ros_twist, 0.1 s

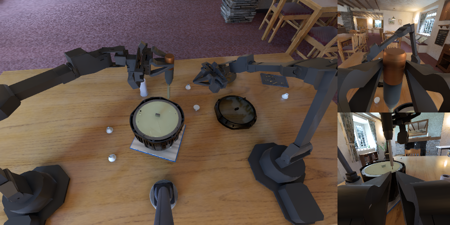R 382 -172 208, -36 93 -3, 93 36 -3, 7. L 327 -56 351, -12 -99 -9, -99 12 -1, 31. Head -6 54. Camera -87 -8 659, 58 -6 -81, -11 -99 0

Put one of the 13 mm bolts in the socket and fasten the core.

right_twist: {linear: {x: 0.000, y: 0.000, z: 0.000}, angular: {x: 0.00, y: 0.00, z: 0.00}}
right_gripper: {position: 0.007}
left_twist: {linear: {x: 0.002, y: 0.005, z: -0.024}, angular: {x: -0.02, y: -0.02, z: 0.03}}
left_gripper: {position: 0.026}
head: {pan: 0.00, tilt: 0.00}
